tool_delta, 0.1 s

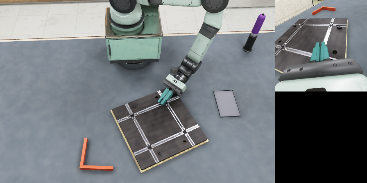R 110 1032 685, -62 39 -68, -74 0 67, 6. Camera 1071, 0 81 58, 100 0 0

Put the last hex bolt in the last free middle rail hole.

R500500500500500500516
